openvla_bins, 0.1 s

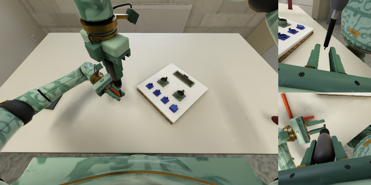R -80 -67 325, 0 52 85, 82 49 -30, 34. L -88 16 470, 80 58 -14, -58 69 -43, 22. Base. Head 0 58. Camera 512, 0 -53 -85

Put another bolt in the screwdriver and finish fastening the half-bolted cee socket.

128 128 127 128 128 128 0 128 128 128 128 128 128 51 128 128 128 128 128
